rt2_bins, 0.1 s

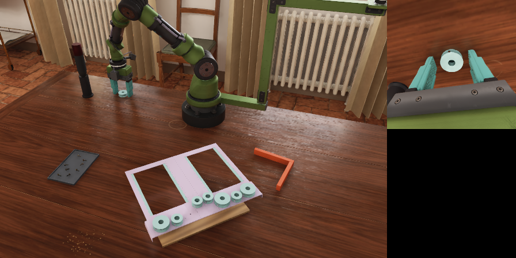R -41 -386 774, 0 0 -100, 1 100 0, 62. Camera 1028 359 1478, -76 -30 -58, -35 93 -1

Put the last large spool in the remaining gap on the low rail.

0 128 128 128 128 128 128 94
